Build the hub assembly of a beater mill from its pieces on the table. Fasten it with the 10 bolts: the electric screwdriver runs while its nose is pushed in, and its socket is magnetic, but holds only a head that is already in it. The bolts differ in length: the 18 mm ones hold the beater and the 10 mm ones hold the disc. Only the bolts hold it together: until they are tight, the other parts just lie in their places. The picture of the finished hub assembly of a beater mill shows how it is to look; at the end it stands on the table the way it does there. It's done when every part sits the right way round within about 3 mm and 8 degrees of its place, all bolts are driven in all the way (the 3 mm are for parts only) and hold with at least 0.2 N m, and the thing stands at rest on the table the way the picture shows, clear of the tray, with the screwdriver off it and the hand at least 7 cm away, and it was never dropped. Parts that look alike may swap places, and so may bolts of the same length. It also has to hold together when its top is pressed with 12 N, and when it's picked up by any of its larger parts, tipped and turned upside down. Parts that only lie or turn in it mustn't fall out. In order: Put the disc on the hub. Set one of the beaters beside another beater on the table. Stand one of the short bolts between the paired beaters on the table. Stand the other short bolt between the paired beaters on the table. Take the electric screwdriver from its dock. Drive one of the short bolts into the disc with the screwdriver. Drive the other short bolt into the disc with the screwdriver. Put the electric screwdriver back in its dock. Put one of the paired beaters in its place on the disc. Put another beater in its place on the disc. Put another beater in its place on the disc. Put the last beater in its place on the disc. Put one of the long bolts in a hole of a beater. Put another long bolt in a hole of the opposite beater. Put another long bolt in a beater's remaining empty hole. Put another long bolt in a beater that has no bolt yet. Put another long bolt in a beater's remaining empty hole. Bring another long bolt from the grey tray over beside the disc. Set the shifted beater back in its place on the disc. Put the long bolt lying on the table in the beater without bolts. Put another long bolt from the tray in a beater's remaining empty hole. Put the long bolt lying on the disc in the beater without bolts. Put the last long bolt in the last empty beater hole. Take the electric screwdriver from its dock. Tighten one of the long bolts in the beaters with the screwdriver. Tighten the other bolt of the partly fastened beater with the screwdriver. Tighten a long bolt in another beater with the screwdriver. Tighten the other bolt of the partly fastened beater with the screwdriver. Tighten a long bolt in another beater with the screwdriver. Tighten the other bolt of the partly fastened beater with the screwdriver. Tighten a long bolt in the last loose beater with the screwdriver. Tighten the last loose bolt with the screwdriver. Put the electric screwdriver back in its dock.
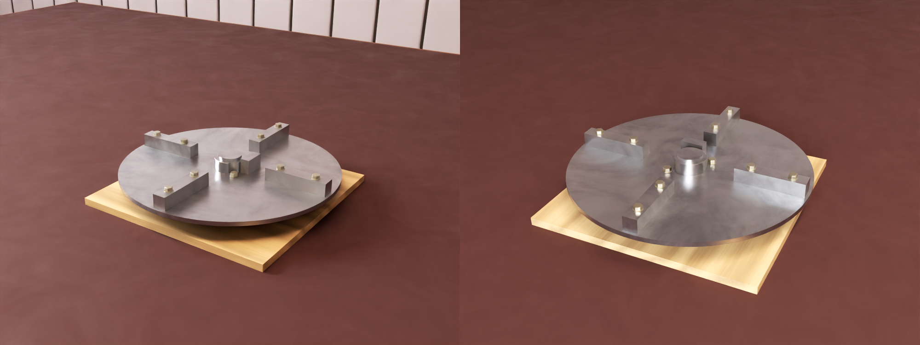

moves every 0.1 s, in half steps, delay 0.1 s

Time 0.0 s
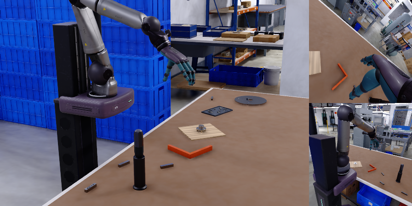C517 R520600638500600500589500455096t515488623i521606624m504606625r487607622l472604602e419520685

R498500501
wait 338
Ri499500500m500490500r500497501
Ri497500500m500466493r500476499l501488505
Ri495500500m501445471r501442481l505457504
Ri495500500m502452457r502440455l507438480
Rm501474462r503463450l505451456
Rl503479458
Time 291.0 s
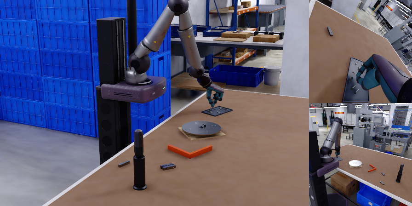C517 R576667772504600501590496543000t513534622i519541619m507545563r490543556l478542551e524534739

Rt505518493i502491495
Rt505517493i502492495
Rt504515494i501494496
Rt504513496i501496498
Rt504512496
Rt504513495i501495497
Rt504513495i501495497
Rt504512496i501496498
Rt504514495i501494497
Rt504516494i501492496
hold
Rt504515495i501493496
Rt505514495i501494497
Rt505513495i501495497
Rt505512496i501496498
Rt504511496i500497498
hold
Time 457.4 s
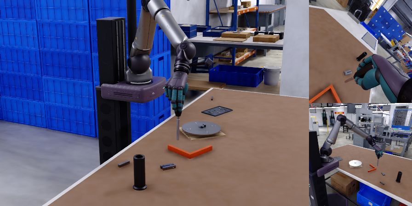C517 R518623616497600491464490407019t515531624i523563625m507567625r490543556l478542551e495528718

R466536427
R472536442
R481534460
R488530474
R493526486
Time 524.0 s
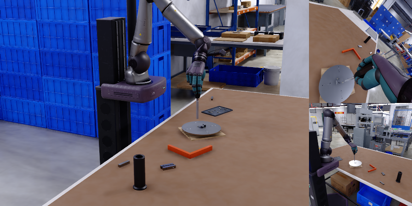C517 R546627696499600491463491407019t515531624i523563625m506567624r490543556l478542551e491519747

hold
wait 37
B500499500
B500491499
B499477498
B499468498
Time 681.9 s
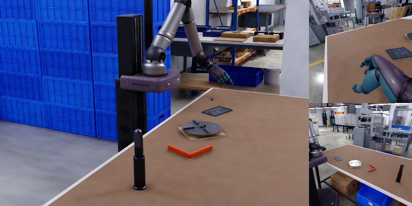C517 R607654846563575519531499405040t515509624i515585626m506543574r490540566l479539560e536537840

R484470494499508513500
R474468491499514520500
R471474488499518527500
R467484486498520533500
R465494487497522536500
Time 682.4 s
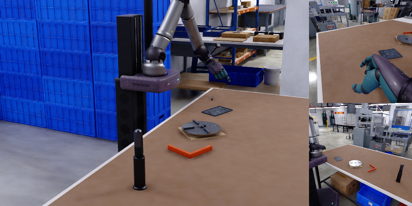C517 R602649844554583513521502402040t515509624i515585626m506543574r490540566l479539560e533532834

R464498486498522537500
R466502485497522536500
R466506485497522536500t500499500i500501500
R466512485497522536500
R464516483497524536500
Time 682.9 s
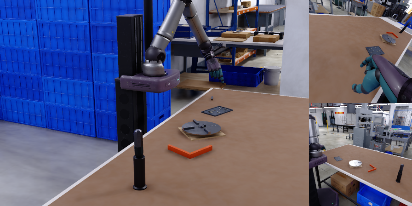C517 R594649840531595504504503400040t515509624i515585626m506543574r490540566l479539560e535531828

R466522485499522534500
R467528486499522534500
R472532487500518529500
R478530488498514523500
R484528491498510516500
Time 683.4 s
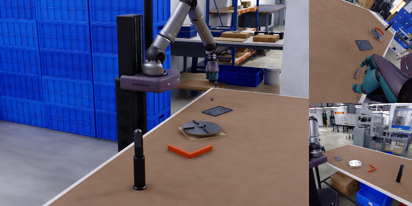C517 R586655837506600500487501401041t515508624i515585626m506543574r490540566l479539560e543535826

R487526494499506510500
R492522498e513514513
R494514499
R497506499500500500500
hold
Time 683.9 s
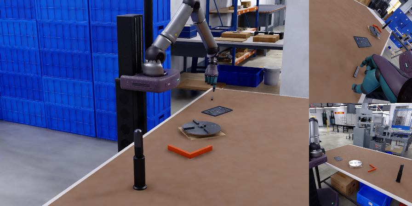C517 R584660836500600500483500401041t515508624i515585626m506543574r490540566l479539560e547538828

hold
hold
hold
hold
hold
hold
hold
hold
hold
R497500499
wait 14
R498500497
R494506492
R492516484500502500500
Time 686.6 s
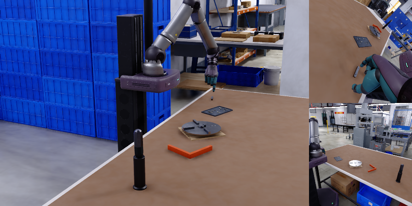C517 R584661836500600500483500401041t515508624i515585626m506543574r490540566l479539560e547538828

R487528473
R482536466
R483538468
R486536478
R492530488
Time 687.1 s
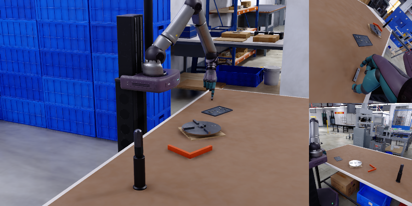C517 R581668831500600500482500402041t515508624i515586626m506543574r490540566l479539560e550540828

R494522494
R495514496500502500500
R496508498
hold
hold
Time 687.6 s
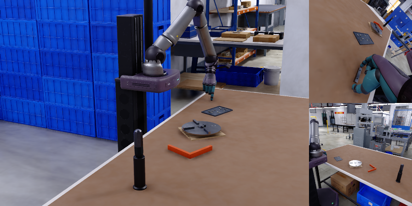C517 R580672829500600499482499402041t515508624i515586626m506543574r490540566l479539560e552543829

Rt499503500i500497500
Rt500504500
Rt500509500i501492500m500500498r500500498l500500498
Rt501514499i501487499m500500497r500500497l501500497
Rt501513499i501488499m500500497r500500497
Rt501512498i501488498m500500497r500500497l501501497
Rt501512498i501488498m500500497r500500497
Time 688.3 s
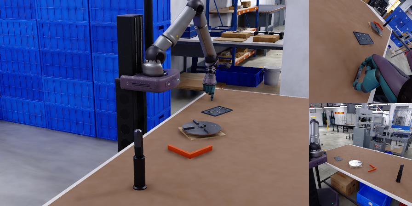C517 R580672830500600500482500402030t515516624i515579625m506543571r490540563l479539557e552543829

Rt500515498i501485498m500500497l500500498
Rm500500497r500501497l500500498
R499496498m500500497l500500498
R499494498m500500497r500501497l500501498
R499488498m500500497l500501498
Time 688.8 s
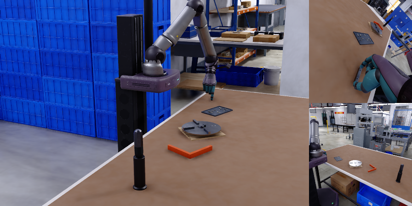C517 R580672829500600500482500402029t515517624i515578625m506544566r490541558l479540553e552543829

R497482499m500501498r500501498
R497476499l500501499
R494472499m500501499r500501499
R494474499
R497476499
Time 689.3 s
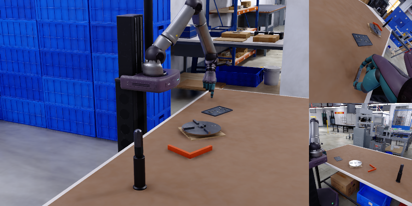C517 R580668829500600500482500402029t515517624i515578625m506545563r490542556l479541551e550540828

hold
R500492500
hold
hold
hold
hold
hold
hold
hold
hold
hold
hold
hold
hold
hold
Rt501515498
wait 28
R498494497
R497480495e484488498
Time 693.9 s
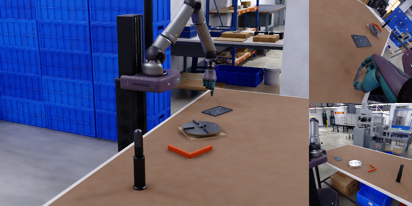C517 R580665830500600500482500402029t515517624i515578625m506545563r490542556l479542551e549539826

R499462488501500497500
R509442477502502489500
R519430463503506479500
R531430450503510469500
R540438442503512462500
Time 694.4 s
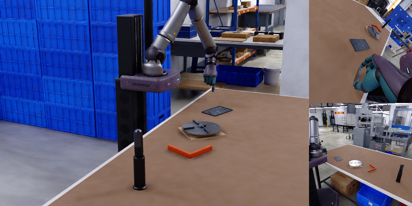C517 R582657826506600501480502402029t515517624i515578625m506545563r490542556l479542551e542533822

R545450434504512459500
R546458428504510459500
R546464426505510458500
R547468420507508457500
R547472413509508456500
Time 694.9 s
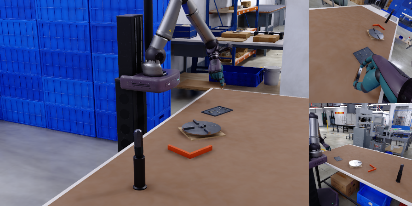C517 R593645812535594502474512404029t515517624i515578625m506545563r490542556l479542551e531525815

R546476404510506457500
R543480392512504461500e479490483
R536482385514502464500
R526482381516500470500
R516484381518500476500
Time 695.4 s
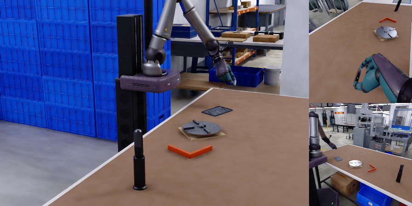C517 R605640790563578507476528407029t515517624i515578625m506545563r490542556l479542551e526523810

R510488382518500483500
R502492388516502492500
R495494400515502497500
R489494411514502503500
R484496422512504507500
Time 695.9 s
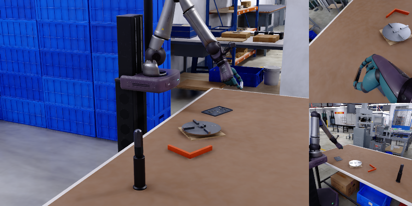C517 R608638766571569517480542412029t515517624i515578625m506545563r490542556l479542551e525522802

R479498425512506511500
R472500422513508515500
R465502415513510520500
R458504408512514525500
R450506404513518530500
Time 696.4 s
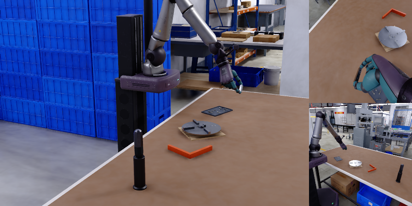C517 R603638748565573520471548417029t515517624i515578625m506545563r490542556l479542551e521522785

R445508404512522533500
R441510409512524535500
R440514418507526536500
R443516425505528535500
R443518430502528535500
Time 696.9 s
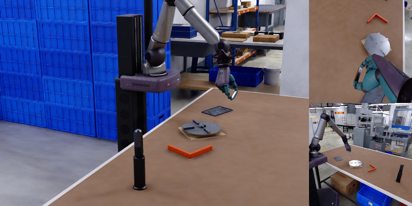C517 R591641727548586518446545429029t515517624i515578625m506545563r490542556l479542551e521526773

R448520434499528534500
R449522438498530533500
R450522444495530532500
R448524448495530532500
R449528452493530533500
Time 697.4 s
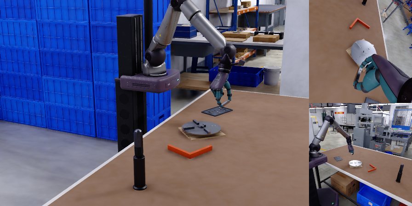C517 R578646712528596509422528444029t515517624i515578625m506545563r490542556l479542551e529532765

R451534459492530532500
R454538464491530530500
R459542467492526527500
R467546469493520522500
R478544474494514513500
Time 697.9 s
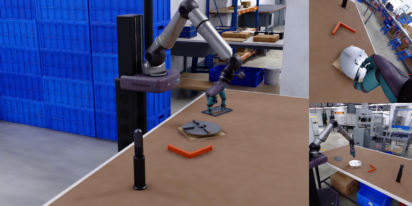C517 R567653702505600500407505463029t515517624i515578625m506545563r490542556l479542551e539541758

R487540480496508508500
R492534488
R496528493
R498520497
R498512497
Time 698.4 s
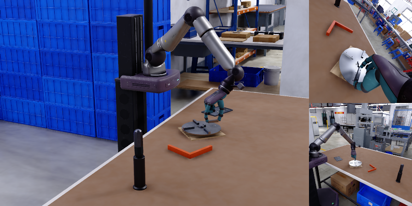C517 R564662698498600497405498469029t515517624i515578625m506545563r490542556l479542551e545549754

hold
hold
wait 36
R499500503
R501504504502498499500
R504508507
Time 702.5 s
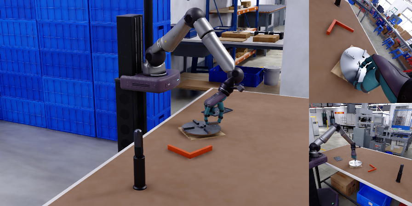C517 R564664698499600497405498469029t515517624i515578625m506545563r490542556l479542551e545550753

R503510505501498497500
R501510504
R499508503
hold
R498502501
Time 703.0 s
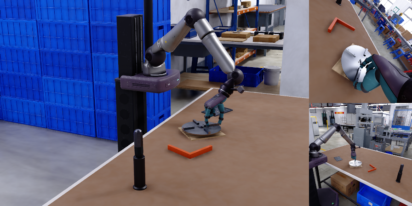C517 R564666698500600498405499468029t515517624i515578625m506545563r490542556l479542551e546551753

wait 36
Rt500512498i501488499
Rt500504500i500495500
Rt500499500i500501500
Rt500497500i500502500
Rt500499500i500501500
Rt500498500i500502500
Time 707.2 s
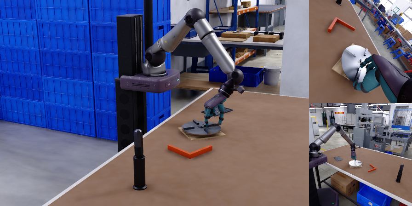C517 R564667698500600498405499468032t515515625i515580626m506545563r490542556l479542551e546551752

Rt500497500i500503500
Ri500502500m500499503r500499503l500499502
Rt500497500m500499505r500498504l500498504
Rr500499504l500499503
Ri500502500
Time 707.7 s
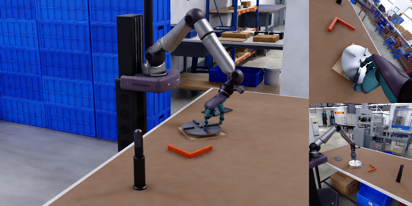C517 R564667698500600498405499468036t515511625i515582626m506544566r490541559l479540554e546551752

R498492501
R500482500
R505464497
R512452492
R516446492m500500503r500499502l500499502
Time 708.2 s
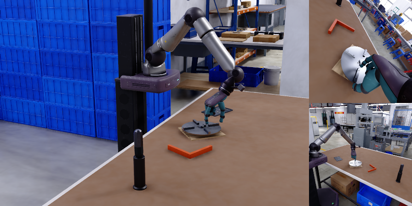C517 R565663698500600498405499468038t515510625i515583626m506544568r490541560l479540555e545550753

R519450489i500499500m500500505r500499504l500499504
R516460492m500500505r500499504
R511474495r500500503l500500503
R506486498m500500502r500500502
hold
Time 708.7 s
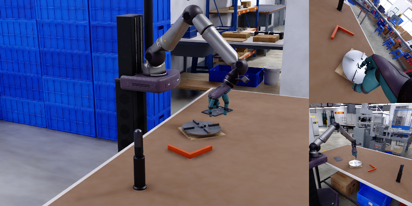C517 R569654696500600498405499468038t515510625i515583626m506544573r490540565l479539559e543547755

R500496500
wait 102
Rt500498500i500503500
Rt500492501i500510501
Rt500484500i500518499
Rt500481499i500518498
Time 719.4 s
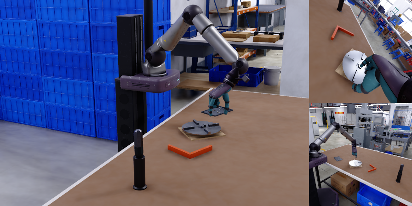C517 R569654696500600498405499468042t515508625i515587626m506544574r490540566l479539559e543547755

Rt500486498i500512498
hold
hold
hold
hold
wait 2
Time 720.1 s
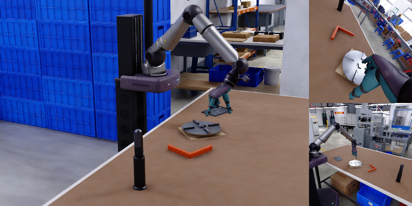C517 R569654696500600498405499468070t515488623i515603624m506544574r490540566l479539559e543547755

hold
Rt500515501i500488501
Rt500516500
Rt500514498i500488498
Rt500509492i500490489
Rt501511485i501488482
Rt501510485i502490485
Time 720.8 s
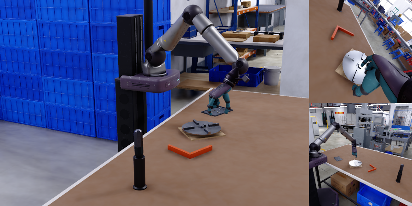C517 R569654696500600498405499468040t515508619i515584619m506544574r490540566l479539559e543547755

Rt501511490i502490493
Rt501511496i501490499
Rt501512499i501488500
Rt501509500i501488500
Ri501489500
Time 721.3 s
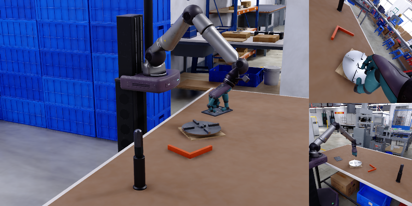C517 R569654696500600498405499468014t517526607i517566608m506544574r490540566l479539559e543547755

Rt501503500i501495500
Rt500505500i500496500
Rt500507500i500498500
Rt500502498i501493497m500500499r500500499l500500499
Rt501509493i503486492m500500497r500500497l500500497
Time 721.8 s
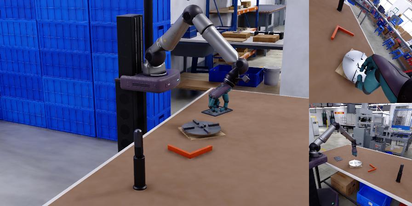C517 R569654696500600498405499468001t518535607i518558608m506544574r490540566l479539559e543547755

Rt502516489i504482487m500500497
Rt502514493i503489493m500500497r500500497l501500497
Rt499499502i498508504m500500502r500500503l500500503
Rt499498503r500500502l500500502
Ri499507503r500500502
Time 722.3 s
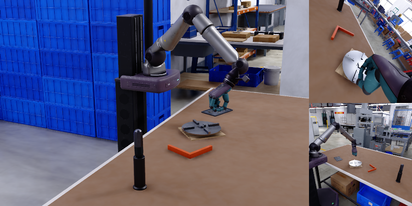C517 R569654696500600498405499468000t518539604i519552606m506543572r490540564l479539558e543547755

Rm500500502r500500501l500500501
hold
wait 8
R499494510
R502488521500498500500
R504482545499494498500
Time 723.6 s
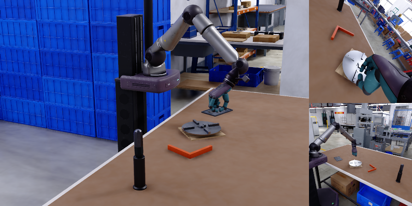C517 R569653696500600498405499468000t517537606i519557608m506543574r490540566l479539560e543547755

R508482569497488499500
R511490591497486499500e498462554
R513500605497484499500
R513512609496484498500
R513520612496482498500
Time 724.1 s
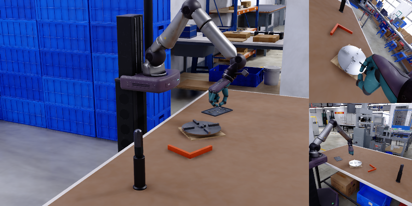C517 R571651712501600496408499460000t517537606i519557608m506543574r490540566l479539560e542540764

R513524612496482498500
R515528613496484498500
R514530611498484497500
R512534608499484498500
R510538604499486498500
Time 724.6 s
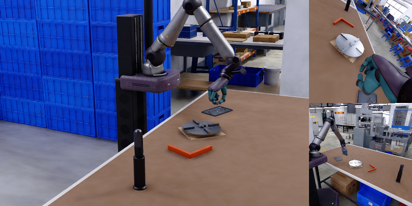C517 R575657736503600493414499448000t517537606i519557608m506543574r490540566l479539560e544536774

R512542598499486498500e536514539
R512540586499488498500
R513536573499490498500
R509532557499492498500
R505528543
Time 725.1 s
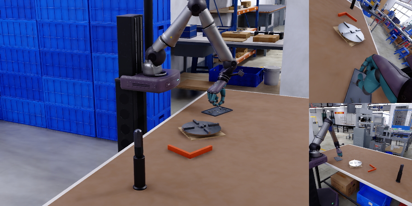C517 R578665757505600492420499440000t517537606i519557608m506543574r490540566l479539560e551539782

R500524529499496498500
R499522520
R499520513
R497516507
hold
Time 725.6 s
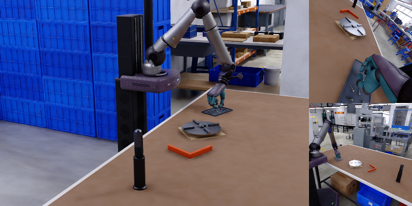C517 R579671764506599491422499437000t517537606i519557608m506543574r490540566l479539560e556542785

R498502501
hold
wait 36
R498500497
R497504492
R498508489500498500500
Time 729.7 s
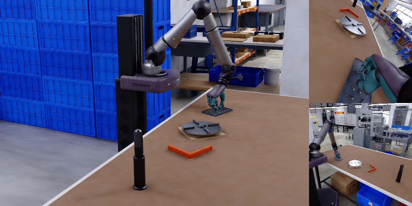C517 R579672765506599491422499437000t517537606i519557608m506543574r490540566l479539560e557543785

R498512487500496500500
R498514487
R498514489
R497510495
R499506498
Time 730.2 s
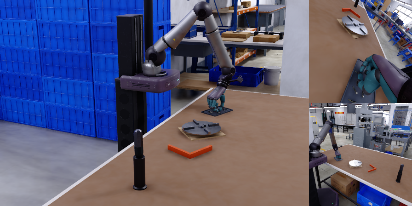C517 R579675762506599491423499436000t517537606i519557608m506543574r490540566l479539560e558545784

R497504499
hold
hold
hold
hold
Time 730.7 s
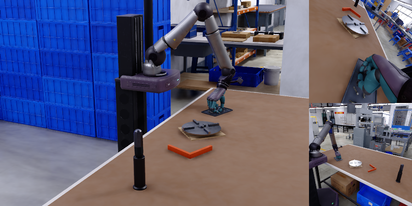C517 R579676762506599491423499436000t517537606i519557608m506543574r490540566l479539560e559546783

hold
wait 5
R500502500
hold
hold
hold
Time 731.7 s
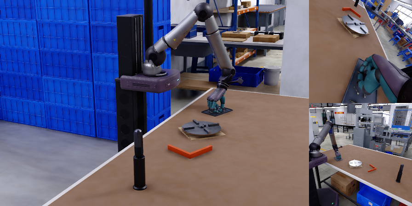C517 R579677762506599491423499436000t518537606i519557608m506543574r490540566l479539560e559546783

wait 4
Rt501499501
hold
hold
R497500499
hold
hold
Rt500499501
hold
hold
R497498499t499500500i500499500
Rt499504500i500495500
hold
Rt500504500i500495500
Rt500504500
R499500498t500500499i500499499m500500499r500500499l500500499
